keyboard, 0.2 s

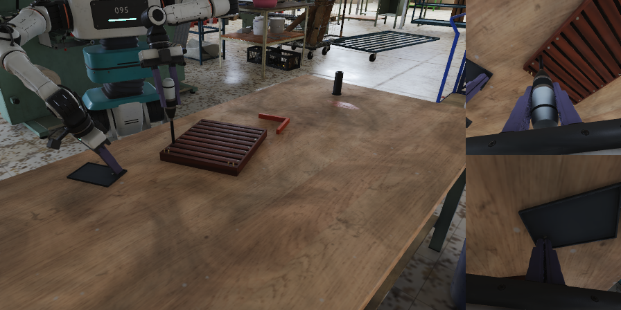R -353 538 917, 30 91 29, -70 0 71, 2. L -197 378 1060, 17 94 -29, 87 0 50, 37. Base. Camera 559, 0 47 88, 100 0 0

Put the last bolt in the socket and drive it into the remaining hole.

R> x2 L> r3 x36
